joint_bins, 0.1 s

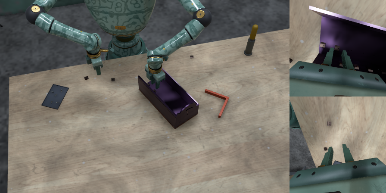R joints 95 27 -109 105 -121 85 -58, 429 -94 151, 0 0 -100, 92 39 0, 31. L joints 86 40 -110 99 98 -77 35, 452 205 74, 1 0 -100, 77 64 1, 27. Torso joints 349. Base. Camera 1641 265 1621, -58 -6 -81, -6 100 -3

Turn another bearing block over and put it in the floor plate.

124 139 123 139 120 123 136 71 140 131 126 135 138 122 131 63 128 128 128 128
